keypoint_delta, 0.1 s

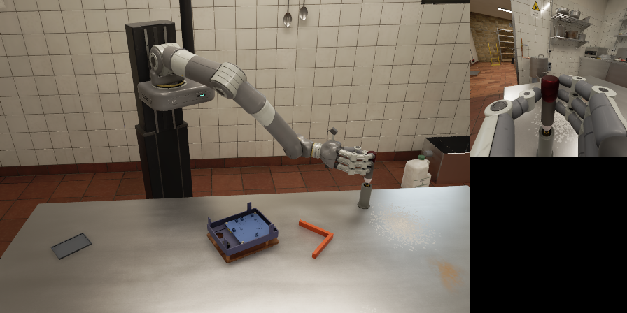R 482 680 1242, 91 1 -40, -40 -1 -91, 27, tips 0 -24 175, 30 27 178, 0 26 178, -30 24 177. Base. Camera 883, -1 47 88, 100 2 0

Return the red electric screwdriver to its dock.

R500505500494500486507501514t500528487i500486496m500483495r500485495
